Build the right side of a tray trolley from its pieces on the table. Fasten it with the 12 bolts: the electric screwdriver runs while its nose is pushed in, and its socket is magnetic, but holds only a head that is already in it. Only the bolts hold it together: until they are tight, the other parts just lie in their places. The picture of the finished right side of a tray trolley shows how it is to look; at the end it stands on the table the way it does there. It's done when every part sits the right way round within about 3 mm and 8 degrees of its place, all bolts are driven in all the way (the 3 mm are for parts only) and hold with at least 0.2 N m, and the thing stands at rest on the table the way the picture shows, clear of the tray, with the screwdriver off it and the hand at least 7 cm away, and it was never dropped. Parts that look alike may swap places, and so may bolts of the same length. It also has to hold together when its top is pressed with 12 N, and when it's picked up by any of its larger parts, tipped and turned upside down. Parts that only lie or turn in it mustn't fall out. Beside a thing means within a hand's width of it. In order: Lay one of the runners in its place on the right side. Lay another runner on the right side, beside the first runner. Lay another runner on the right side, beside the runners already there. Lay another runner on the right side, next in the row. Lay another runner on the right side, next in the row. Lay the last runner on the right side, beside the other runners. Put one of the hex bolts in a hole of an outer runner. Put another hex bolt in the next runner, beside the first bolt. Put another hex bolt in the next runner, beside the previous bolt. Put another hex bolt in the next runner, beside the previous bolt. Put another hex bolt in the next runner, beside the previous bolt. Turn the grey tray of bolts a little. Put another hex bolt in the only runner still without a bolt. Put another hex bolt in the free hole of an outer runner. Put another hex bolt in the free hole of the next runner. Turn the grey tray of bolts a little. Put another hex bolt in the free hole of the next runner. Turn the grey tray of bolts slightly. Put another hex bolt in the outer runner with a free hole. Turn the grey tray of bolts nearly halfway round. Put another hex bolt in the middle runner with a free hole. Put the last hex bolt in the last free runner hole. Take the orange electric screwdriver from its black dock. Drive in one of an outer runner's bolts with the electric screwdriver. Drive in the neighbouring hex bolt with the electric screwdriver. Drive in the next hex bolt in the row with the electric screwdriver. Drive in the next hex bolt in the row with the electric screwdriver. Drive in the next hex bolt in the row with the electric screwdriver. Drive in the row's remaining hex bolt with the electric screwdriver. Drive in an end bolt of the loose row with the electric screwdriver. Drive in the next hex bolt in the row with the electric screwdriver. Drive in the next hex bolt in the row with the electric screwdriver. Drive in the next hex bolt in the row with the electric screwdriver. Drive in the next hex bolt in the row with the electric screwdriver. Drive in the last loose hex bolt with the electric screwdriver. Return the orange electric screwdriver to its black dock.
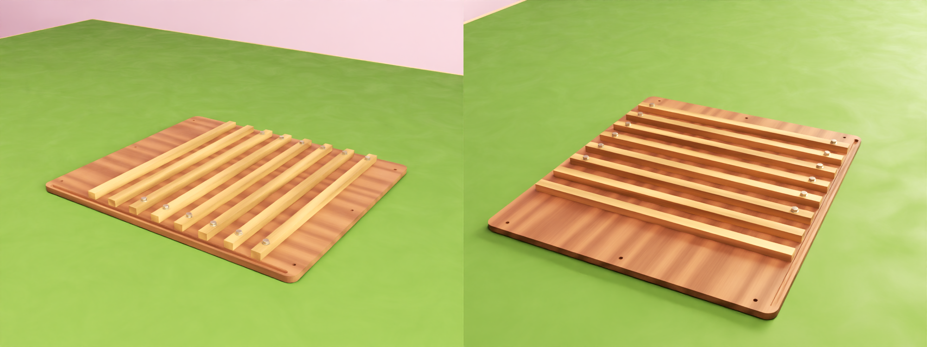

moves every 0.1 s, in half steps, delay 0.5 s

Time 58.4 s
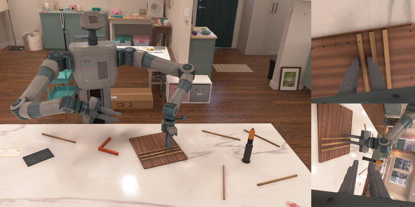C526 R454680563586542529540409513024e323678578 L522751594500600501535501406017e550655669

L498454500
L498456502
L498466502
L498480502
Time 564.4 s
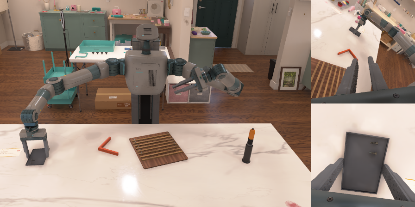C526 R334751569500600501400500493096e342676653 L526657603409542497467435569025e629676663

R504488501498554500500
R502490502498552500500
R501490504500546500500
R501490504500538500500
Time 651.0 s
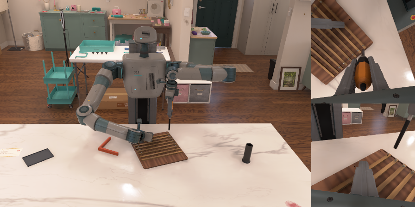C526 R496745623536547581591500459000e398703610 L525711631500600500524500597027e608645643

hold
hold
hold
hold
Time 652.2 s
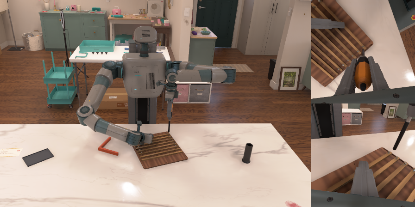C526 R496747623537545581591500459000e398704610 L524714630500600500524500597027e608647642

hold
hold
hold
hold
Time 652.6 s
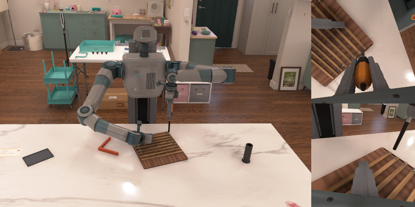C526 R496747623537545581591500459000e398704610 L524714630500600500524500597027e608647642

hold
hold
hold
hold
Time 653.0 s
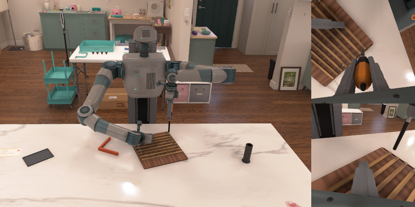C526 R496747623537545581591500459000e398704610 L524714630500600500524500597027e608647642

hold
hold
L498498502
L495500503
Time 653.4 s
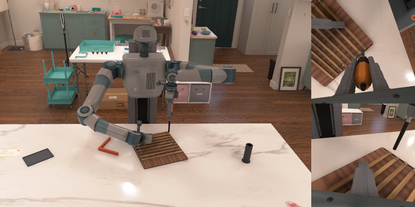C526 R496747623537545581591500459000e398704610 L524714630500600500524500597027e608647642

L491502504
L487504505
L487504505
L489504505
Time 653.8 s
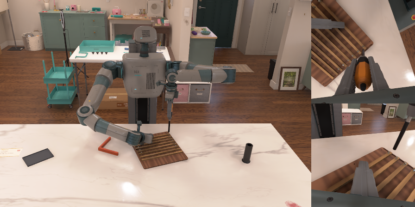C526 R496747623537545581591500459000e398704610 L524714630500600500524500597027e608647642

L491504504
L495506503
L497506503
L498504502
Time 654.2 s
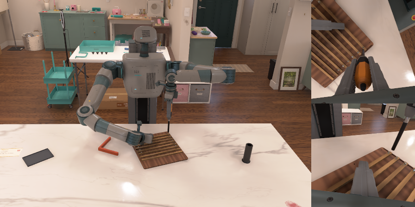C526 R496747623537545581591500459000e398704610 L523714631500600500524500597027e607647641

L498504500
L498504500
L500504500
L500504500
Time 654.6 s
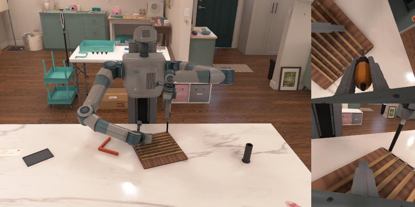C526 R496747623537545581591500459000e398704610 L522716631500600500524500597027e605647640

L502506500
L502506500
L500506500
L500506500
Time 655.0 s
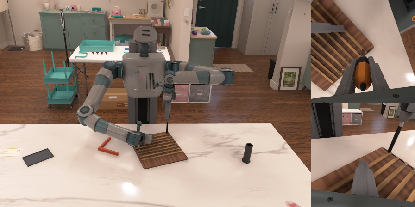C526 R496747623537546581591500459000e398704610 L521717631500600500524500597027e605648640

hold
L500506500
L500508500
hold
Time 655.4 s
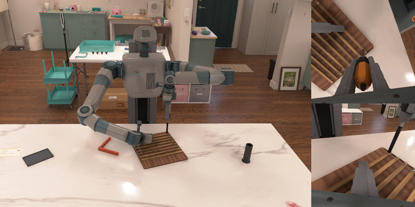C526 R496747623537546581591500459000e398704610 L521717631500600500524500597027e605649640

L500508500
hold
hold
L500506500
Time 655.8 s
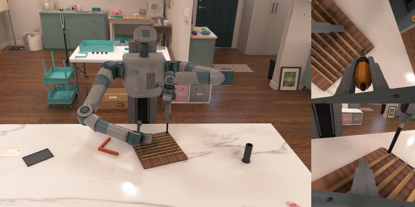C526 R496747623537546581591500459000e398704610 L522718631500600500524500597027e605649640

hold
hold
hold
L500506500
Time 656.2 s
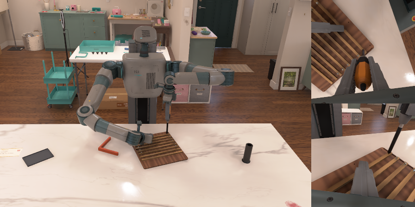C526 R496747623537546581591500459000e398704610 L522718631500600500524500597027e605649640

hold
hold
L500506500
hold
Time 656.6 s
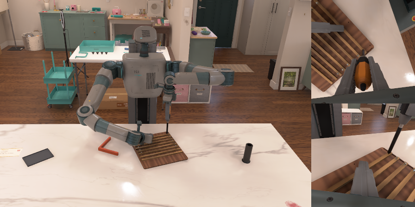C526 R496747623537546581591500459000e398704610 L522718631500600500524500597027e605649640

L500506500
hold
L500506500
hold
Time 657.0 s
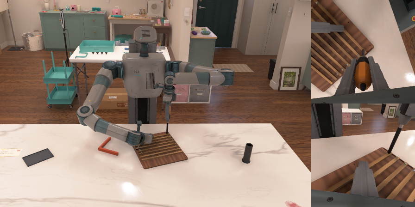C526 R496747623537546581591500459000e398704610 L522718631500600500524499597027e605650639

L500508500
hold
hold
hold
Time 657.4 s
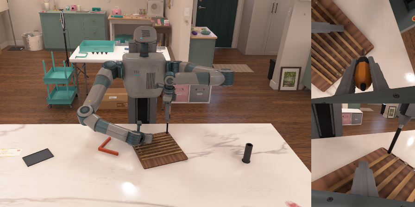C526 R496747623537546581591500459000e398704610 L522718631500600500524499597027e605650639

hold
hold
L500506500
hold
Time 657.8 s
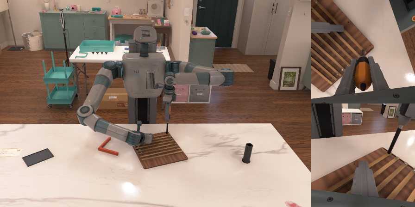C526 R496747623537545581591500459000e398704610 L522719631500600500524499597027e605650639

L500508500
hold
hold
hold
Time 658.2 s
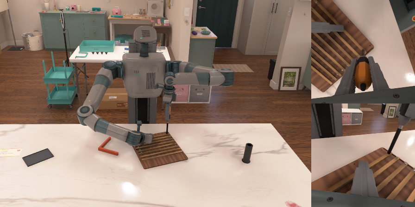C526 R496747623537546581591500459000e398704610 L522719631500600500524499597027e605650639

hold
hold
hold
hold
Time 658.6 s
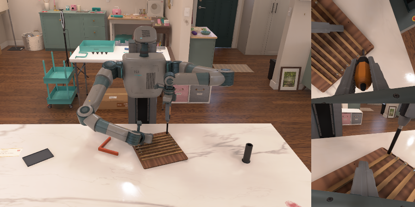C526 R496747623537546581591500459000e398704610 L522719631500600501524499597027e605650639

hold
hold
hold
L500506500
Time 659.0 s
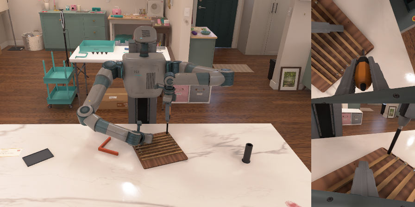C526 R496747623537545581591500459000e398704610 L522719631500600500524499597027e605650639

hold
hold
L500506500498502500500
hold
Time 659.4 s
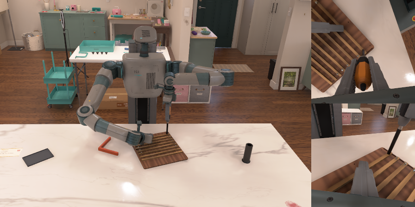C526 R496747623537546581591500459000e398704610 L522719631500600500524499597027e605650639

hold
hold
hold
hold
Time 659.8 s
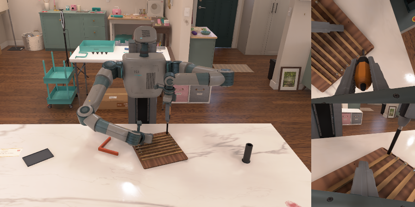C526 R496747623537546581591500459000e398704610 L522719631500600500523499597027e605650639

hold
hold
hold
hold
hold
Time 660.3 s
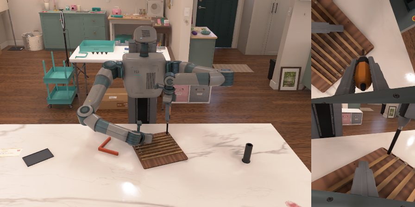C526 R496747623537546581591500459000e398704610 L522719631500600500524499597027e605650639

hold
hold
hold
hold
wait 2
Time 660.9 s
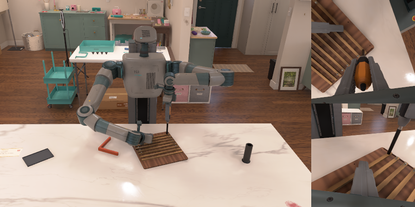C526 R496747623537546581591500459000e398704610 L522719631500600500524499597027e605650639

hold
hold
hold
hold
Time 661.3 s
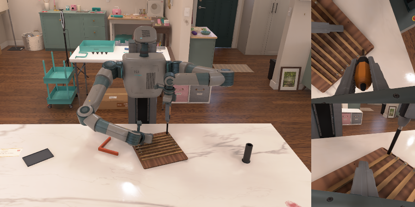C526 R496747623537546581591500459000e398704610 L522719631500600500524499597027e605650639

hold
hold
hold
hold
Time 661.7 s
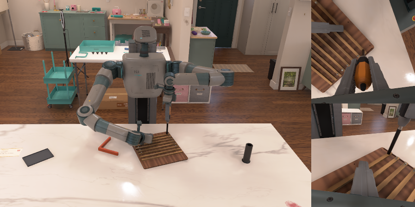C526 R496747623537546581591500459000e398704610 L522719631500600500524499597027e605650639

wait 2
L500502500
L500498500
L500490500
L500482500
R498506502 L502476498
R496500501 L506470492
R500494492 L514476482
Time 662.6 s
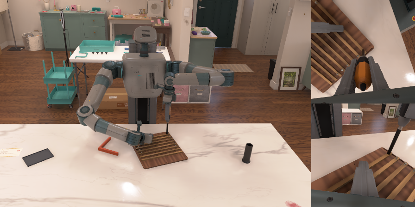C526 R496747623537546581591500459000e398704610 L522719631500600500524499597027e605650639

R508492473 L524484472e518496516
R515492466 L527490467
R512502471 L524494472
R509508484 L514496480
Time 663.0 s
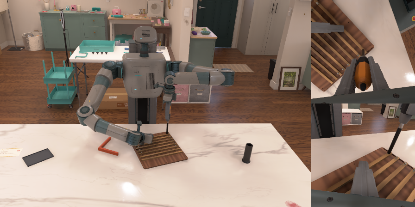C526 R496747623537545581591500459000e398704610 L522717631500600500524500597027e606649640

R503510493
R500508498
hold
hold
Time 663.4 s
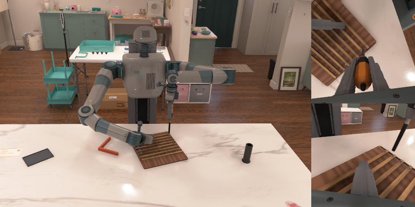C526 R497746619537546581591500459000e401703609 L525714626500600500525500597027e608648643

hold
hold
hold
hold
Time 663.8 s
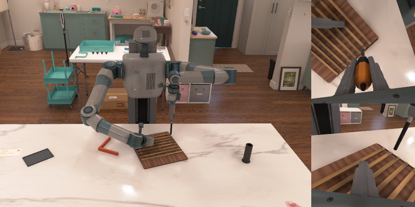C526 R499747616537546581591500459000e404703609 L527714624500600500524500597027e609648643

hold
hold
hold
hold
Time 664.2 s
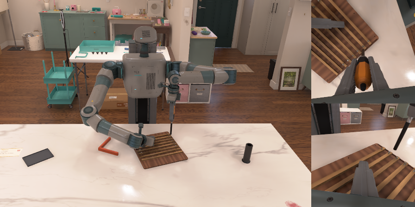C526 R499747616537546581591500459000e404703609 L527714624500600500524500597027e609648643

hold
hold
hold
hold
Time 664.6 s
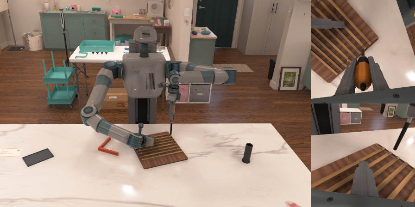C526 R499747616537546581591500459000e404703609 L527714624500600500524500597027e609648643

hold
hold
hold
hold
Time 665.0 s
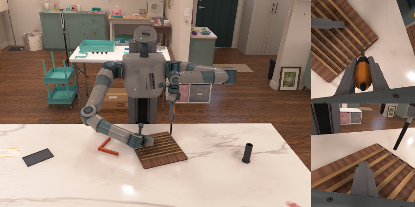C526 R499747616537546581591500459000e404703609 L527714624500600500524500597027e609648643

hold
hold
hold
hold
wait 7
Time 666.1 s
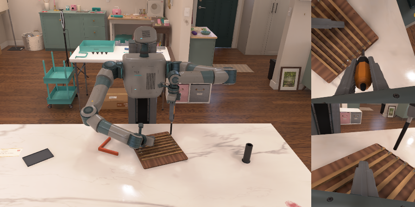C526 R499747616537546581591500459000e404703609 L527714624500600500524500597027e609648643

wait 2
L497498503
L493500504
L487500505
L486502503
L486502503
L489504505
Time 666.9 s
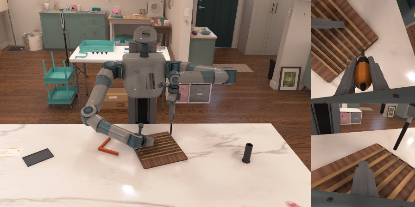C526 R499747616537546581591500459000e404703609 L527714624500600500524500597027e609648643

L493504504
L497504503
L498506502
hold
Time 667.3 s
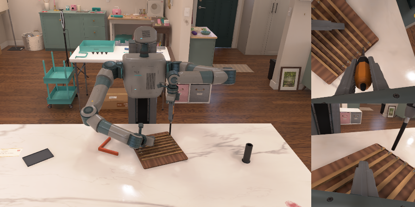C526 R499747616537546581591500459000e404703609 L526714624500600500525500597027e608648642

L498504502
L498502502
L498504500
L498504500
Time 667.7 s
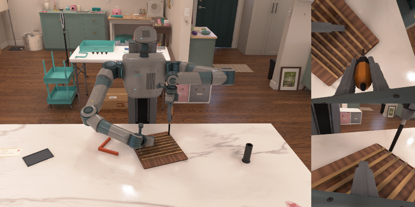C526 R499747616537546581591500459000e404703609 L524716624500600500524500597027e607649641

L498506500
L498506500
L498506500
L498506500
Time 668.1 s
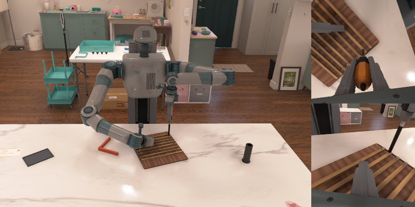C526 R499747616537546581591500459000e404703609 L524717625500600500524500597027e607649641

L498506500
L498508500
hold
L498506500
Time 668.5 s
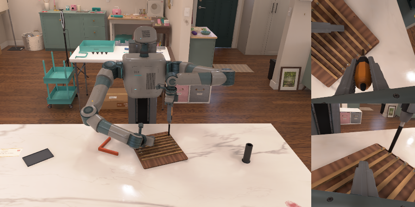C526 R499747616537546581591500459000e404703609 L524717625501600500524500597027e607650641

L500506500
hold
L500506500
L498506500
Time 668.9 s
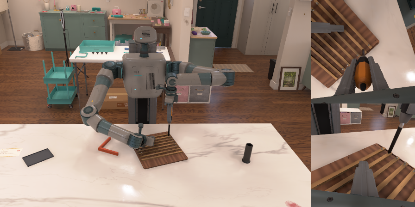C526 R499747616537546581591500459000e404703609 L524718625501600500524500597027e607650640

L498508500
hold
hold
hold
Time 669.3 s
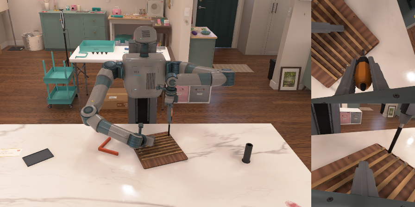C526 R499747616537546581591500459000e404703609 L524718625500600500524499597027e607650641

L498506500
hold
hold
hold
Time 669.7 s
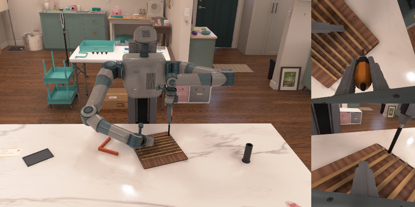C526 R499747616537546581591500459000e404703609 L524718625501600500524499597027e607651640

hold
L500506500
hold
hold
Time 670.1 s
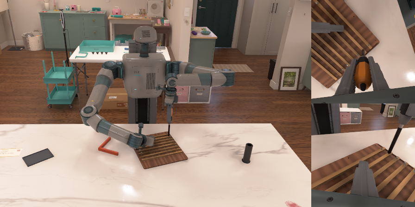C526 R499747616537546581591500459000e404703609 L524718625501600500524499597027e606651640

hold
hold
hold
L498506500
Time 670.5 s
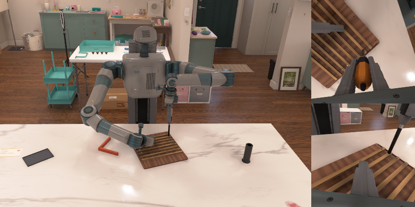C526 R499747616537546581591500459000e404703609 L524718625501600500524499597027e607651640

hold
hold
hold
L498506500
